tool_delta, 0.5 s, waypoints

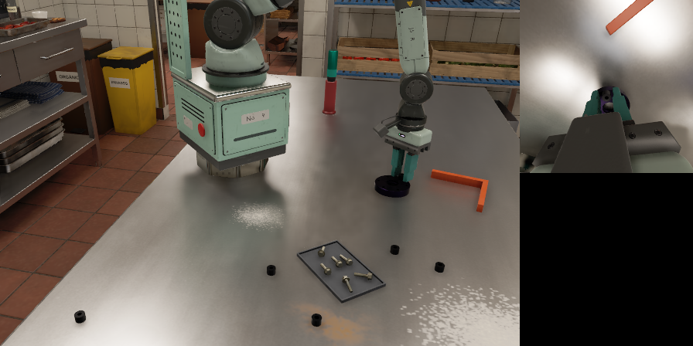R 351 525 1012, 0 100 0, 60 0 -80, 25. Camera 1318, 0 46 89, 100 0 0

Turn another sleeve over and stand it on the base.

R499501495500500500499
